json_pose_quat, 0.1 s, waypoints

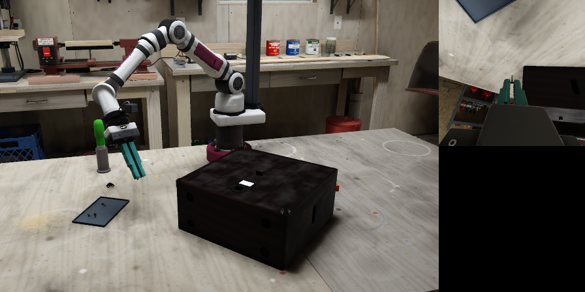R 364 -353 133, 57 28 -77, -49 87 -5, 6. Camera 1333 -389 553, -91 24 -34, 26 97 0
{"arm": {"position": [0.364, -0.353, 0.133], "rotation": [0.330, -0.248, 0.908, 0.064], "gripper": 0.006}}

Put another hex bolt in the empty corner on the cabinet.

{"arm": {"position": [0.429, -0.280, 0.164], "rotation": [0.537, -0.252, 0.783, 0.188], "gripper": 0.000}}
